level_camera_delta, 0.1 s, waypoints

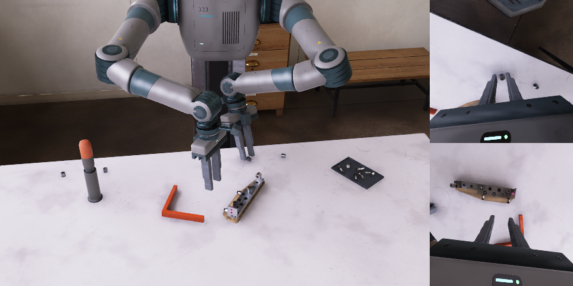R -12 934 1140, 6 100 -4, -48 -1 -88, 40. L 108 1009 1381, 21 94 -26, 79 0 62, 26. Base. Camera 1032, 0 57 82, 100 1 0

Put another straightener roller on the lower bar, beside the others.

R390490550507487514499 L500510502500500500500 B499500500
